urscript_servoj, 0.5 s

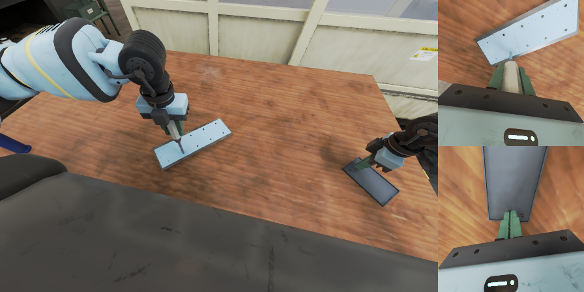R joints 118 65 -106 94 -92 73 149, 509 -419 787, 0 0 -100, -87 49 0, 2. L joints 120 50 -87 123 -88 93 82, 428 207 905, -1 0 -100, 17 -99 0, 30. Torso joints 369. Base. Camera 195 15 1255, 51 12 -85, 22 -97 0
servoj([2.0637, 1.1272, -1.8453, 1.6425, -1.6059, 1.2664, 2.6051]) # right
rq_move(251) # right
servoj([2.0866, 0.8799, -1.5189, 2.1390, -1.5438, 1.6156, 1.4315]) # left
rq_move(186) # left
set_torso([0.369])
set_base([0.000, 0.000, 0.0000])

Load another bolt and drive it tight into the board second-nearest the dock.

servoj([2.0797, 1.1344, -1.8389, 1.6531, -1.6039, 1.2804, 2.6075]) # right
rq_move(255) # right
servoj([2.0900, 0.8801, -1.4963, 2.1434, -1.5366, 1.6334, 1.4361]) # left
rq_move(221) # left
set_torso([0.363])
